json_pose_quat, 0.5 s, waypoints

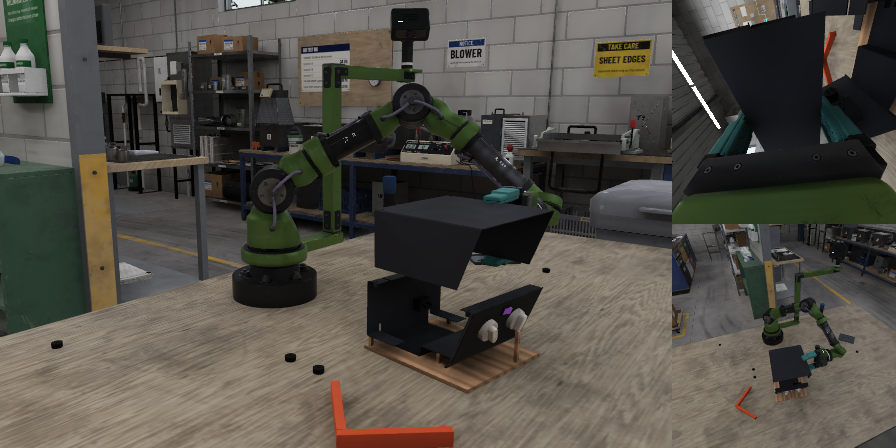R 437 50 185, 1 -100 -2, 1 2 -100, 88. Camera 821 -805 378, -62 76 -20, 77 64 0
{"arm": {"position": [0.437, 0.050, 0.185], "rotation": [0.007, -0.002, 0.714, -0.700], "gripper": 0.088}}

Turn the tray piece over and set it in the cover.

{"arm": {"position": [0.435, 0.050, 0.123], "rotation": [0.003, -0.004, 0.702, -0.712], "gripper": 0.078}}
